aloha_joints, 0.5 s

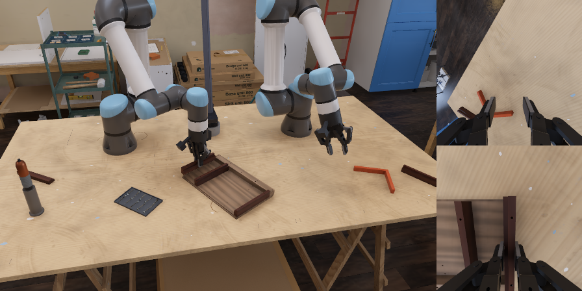R joints 33 3 136 138 90 -87, 309 -102 815, 0 0 -100, -87 -50 0, 15. L joints -7 -9 135 145 102 -55, 485 386 922, 28 26 -92, -67 -63 -38, 46. Camera 1470 -268 1615, -83 18 -53, 20 98 1
[-0.114, -0.160, 2.364, 2.537, 1.785, -0.967, 0.54, 0.570, 0.046, 2.366, 2.414, 1.572, -1.521, 0.17]

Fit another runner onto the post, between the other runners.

[-0.420, -0.038, 2.210, 2.329, 1.739, -0.701, 0.48, 0.571, 0.061, 2.377, 2.444, 1.571, -1.520, 0.00]
